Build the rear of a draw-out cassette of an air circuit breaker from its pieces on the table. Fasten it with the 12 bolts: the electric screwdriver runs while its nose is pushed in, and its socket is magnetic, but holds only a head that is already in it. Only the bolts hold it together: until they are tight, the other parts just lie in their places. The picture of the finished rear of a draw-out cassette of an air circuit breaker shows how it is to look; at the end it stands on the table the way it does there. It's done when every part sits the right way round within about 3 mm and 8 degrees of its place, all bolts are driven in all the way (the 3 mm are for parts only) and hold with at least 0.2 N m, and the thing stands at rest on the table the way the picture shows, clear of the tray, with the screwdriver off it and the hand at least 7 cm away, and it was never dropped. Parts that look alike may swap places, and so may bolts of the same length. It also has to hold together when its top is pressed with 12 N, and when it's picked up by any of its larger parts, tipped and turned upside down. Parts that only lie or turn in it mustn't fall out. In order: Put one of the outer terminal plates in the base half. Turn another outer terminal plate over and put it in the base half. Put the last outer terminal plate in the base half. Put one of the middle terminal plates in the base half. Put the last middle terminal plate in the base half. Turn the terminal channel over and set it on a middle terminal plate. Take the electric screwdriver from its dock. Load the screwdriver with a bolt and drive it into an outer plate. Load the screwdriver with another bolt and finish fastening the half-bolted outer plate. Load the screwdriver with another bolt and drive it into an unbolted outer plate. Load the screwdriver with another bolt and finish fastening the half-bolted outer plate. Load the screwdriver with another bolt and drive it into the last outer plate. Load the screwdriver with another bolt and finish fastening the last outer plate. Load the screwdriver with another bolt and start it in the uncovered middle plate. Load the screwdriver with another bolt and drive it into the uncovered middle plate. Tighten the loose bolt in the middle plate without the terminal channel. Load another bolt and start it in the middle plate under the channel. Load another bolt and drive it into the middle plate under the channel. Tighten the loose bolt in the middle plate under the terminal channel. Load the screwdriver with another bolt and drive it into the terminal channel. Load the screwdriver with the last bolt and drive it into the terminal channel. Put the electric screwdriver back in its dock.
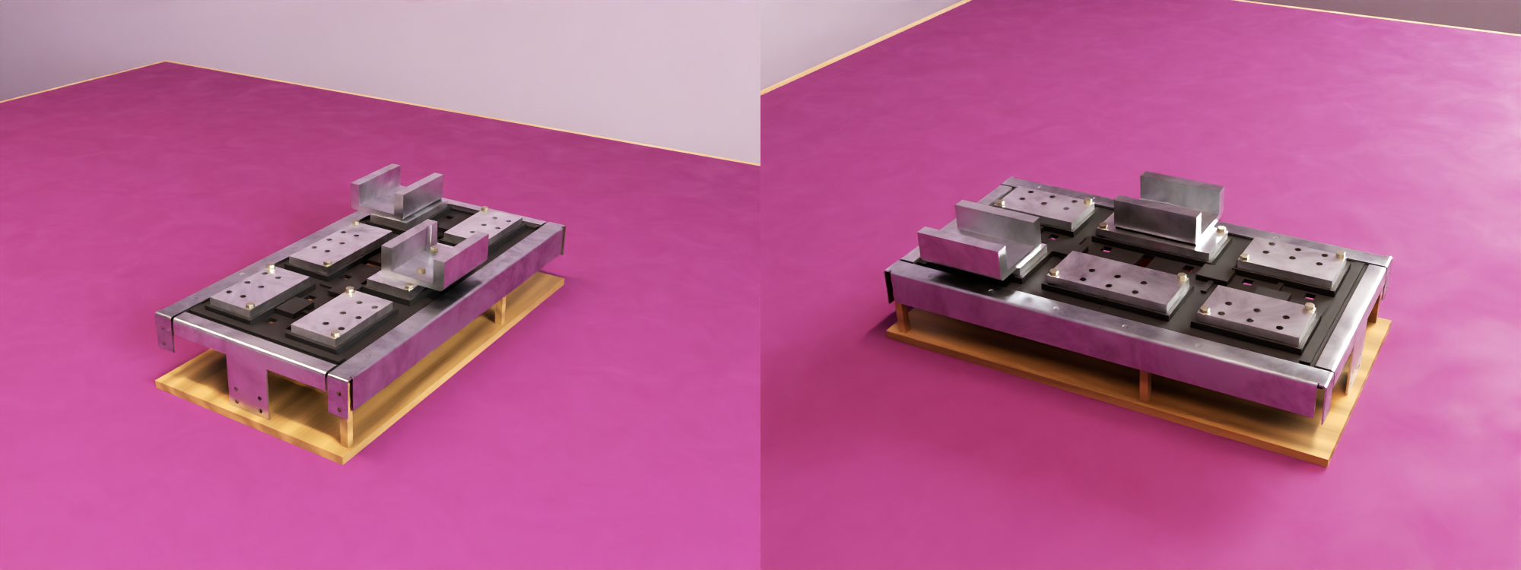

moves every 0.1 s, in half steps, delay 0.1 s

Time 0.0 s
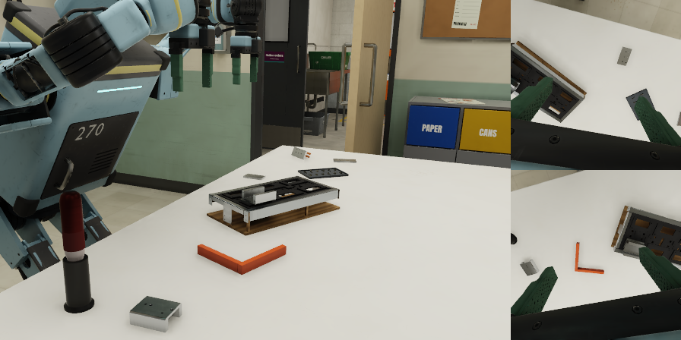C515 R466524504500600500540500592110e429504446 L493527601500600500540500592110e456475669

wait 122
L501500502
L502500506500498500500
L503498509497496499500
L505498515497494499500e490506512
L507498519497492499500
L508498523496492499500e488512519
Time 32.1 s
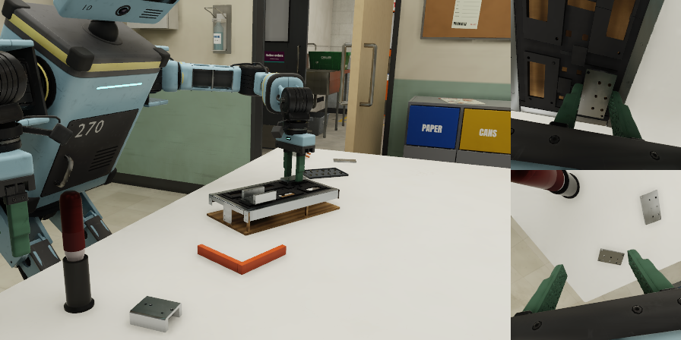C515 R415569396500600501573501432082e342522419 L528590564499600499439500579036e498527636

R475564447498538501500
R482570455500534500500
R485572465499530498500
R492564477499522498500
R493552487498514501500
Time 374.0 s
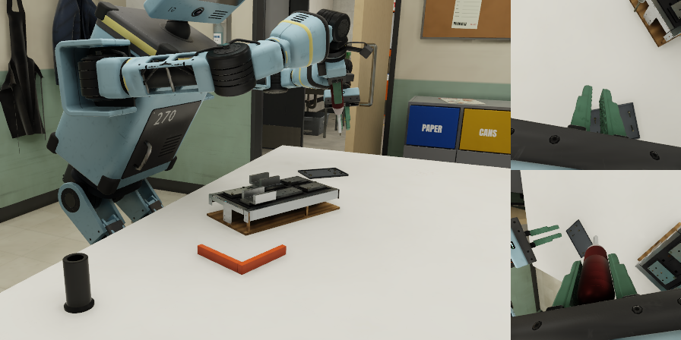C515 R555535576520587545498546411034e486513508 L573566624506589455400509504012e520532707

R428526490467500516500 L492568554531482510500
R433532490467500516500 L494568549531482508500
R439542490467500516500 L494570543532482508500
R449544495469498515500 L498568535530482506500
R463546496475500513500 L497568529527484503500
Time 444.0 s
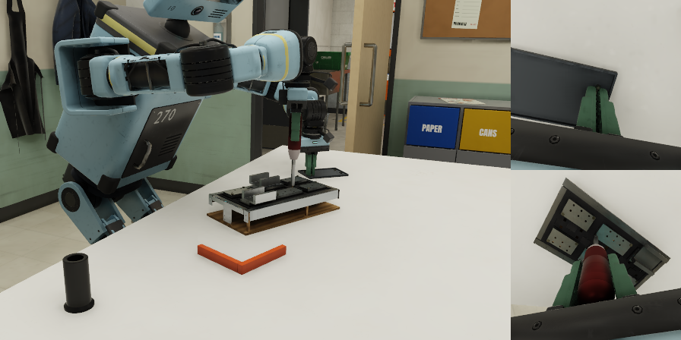C515 R526558545500600500493500400033e476513487 L549606634501600500405501467003e519538705

R497502499 L500504500
R499502498
R499502496
R501502497
R503504497
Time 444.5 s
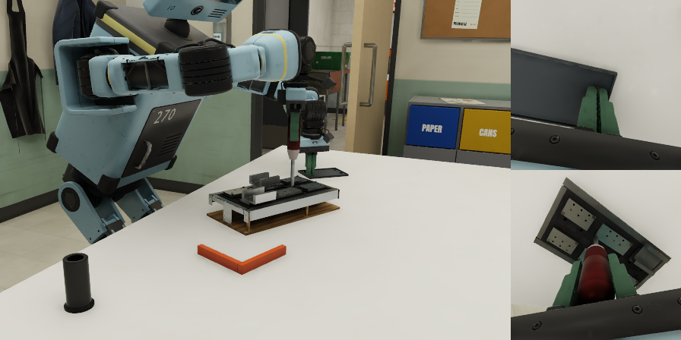C515 R525558545501600500493501400033e475513486 L549606634501600500405501468002e520538705

R504504499
hold
R501504502
R501510502
R503512501
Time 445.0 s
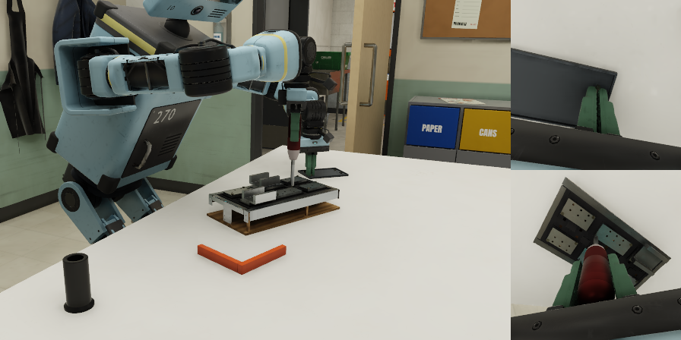C515 R525558545500600500493500400033e475513487 L549606634501600500405501468002e520538705

R502512499
R502512499
hold
hold
hold
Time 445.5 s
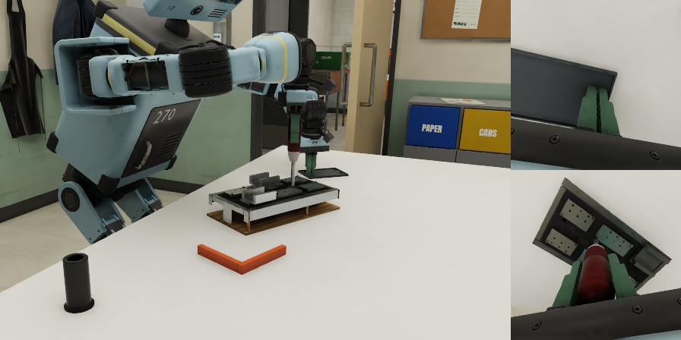C515 R526559545500600500493500400033e475514487 L549606634501600500405501468002e520538705

hold
hold
hold
hold
hold
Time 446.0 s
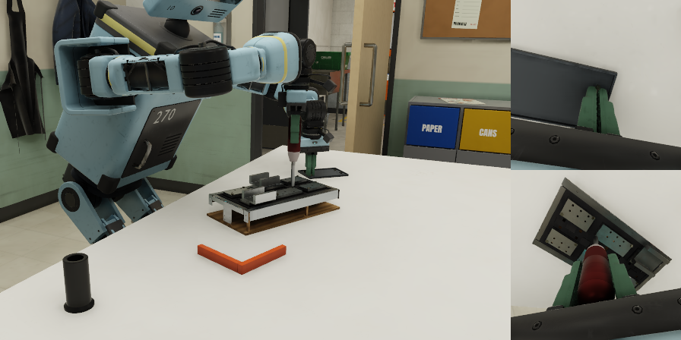C515 R526559545500600500493500400033e475514487 L549606634501600500405501468002e520538705

hold
hold
hold
hold
hold
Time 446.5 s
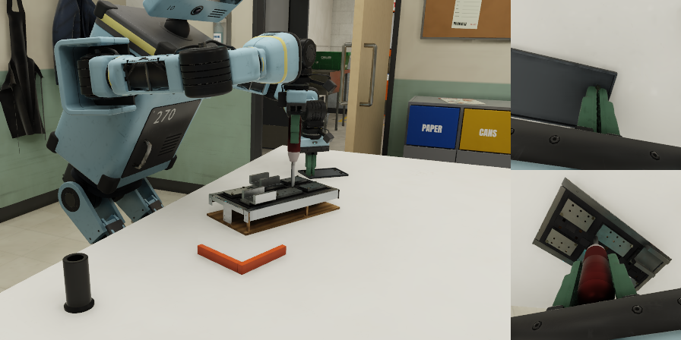C515 R526559545500600500493500400033e475514487 L549606634501600500405501468002e520538705

hold
hold
hold
hold
hold
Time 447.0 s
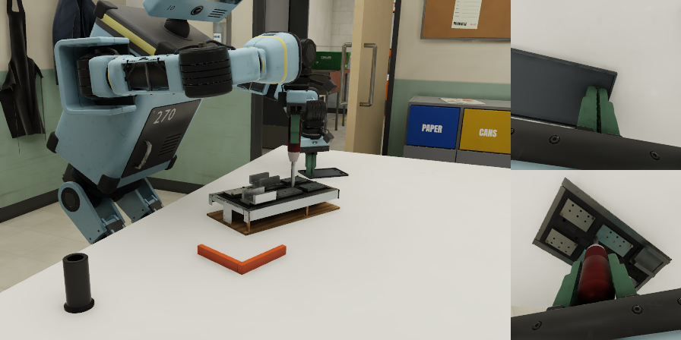C515 R526559545500600500493500400033e475514487 L549606634501600500405501468002e520538705

hold
hold
hold
hold
L501502502
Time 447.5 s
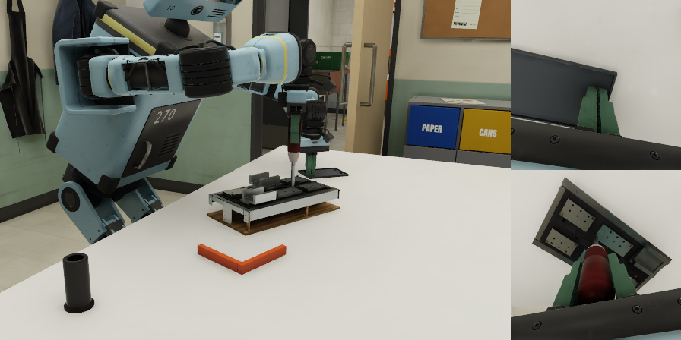C515 R526560545500600500493500400033e475514487 L549606634501600500405501468002e520538705

R502508499 L500498500
R502510499 L500490500
L502480499
R501508502 L501474502
L500472500
